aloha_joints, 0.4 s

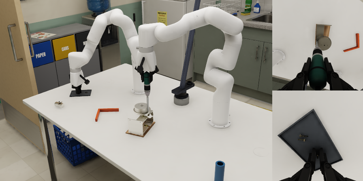R joints -32 16 -11 134 6 30 -153, 381 -635 28, 0 0 -100, 96 27 0, 10. L joints 12 -16 26 118 7 76 60, 366 57 310, 1 0 -100, 41 -91 1, 33. Camera 1446 1161 953, -61 -67 -42, -73 69 -5
[0.204, -0.274, 0.459, 2.059, 0.125, 1.323, 1.046, 0.37, -0.567, 0.285, -0.184, 2.345, 0.099, 0.521, -2.676, 0.12]

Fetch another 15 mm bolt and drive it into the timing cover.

[0.202, -0.268, 0.456, 2.044, 0.124, 1.339, 1.044, 0.00, -0.571, 0.302, -0.192, 2.327, 0.084, 0.492, -2.675, 0.12]
